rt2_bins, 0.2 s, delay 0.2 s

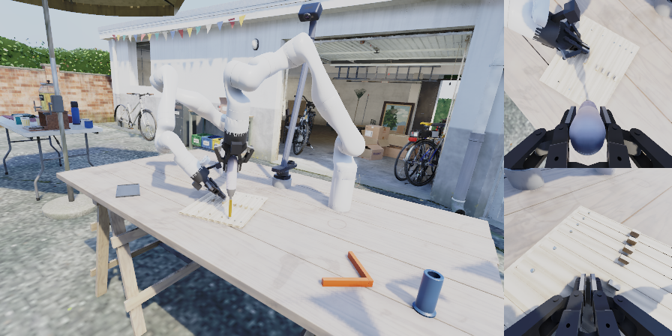R 379 -78 36, -49 52 -70, 67 74 8, 6. L 491 75 216, -22 -27 -94, -74 67 -1, 36. Camera 1170 656 466, -78 -57 -27, -60 80 6

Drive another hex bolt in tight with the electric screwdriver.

0 128 128 128 128 128 128 231 128 127 126 128 128 128 255
